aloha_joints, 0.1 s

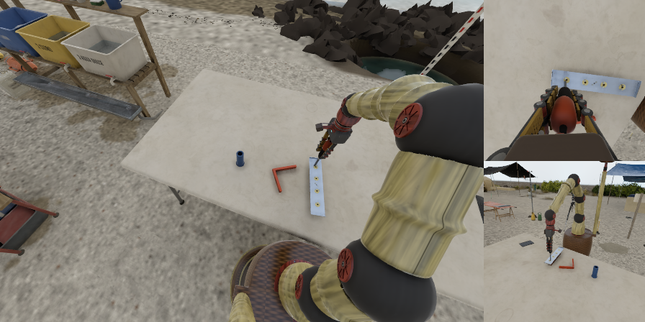R joints 10 11 27 93 1 48 70, 581 -93 176, 2 1 -100, -99 -16 -2, 31. Torso joints 151. Base. Camera 46 201 869, 52 8 -85, 16 -99 0
[0.173, 0.186, 0.468, 1.630, 0.009, 0.839, 1.227, 0.23, 0.151, 0.000, 0.000, 0.000]

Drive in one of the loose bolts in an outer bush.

[0.173, 0.186, 0.467, 1.630, 0.008, 0.840, 1.228, 0.11, 0.151, 0.000, 0.000, 0.000]
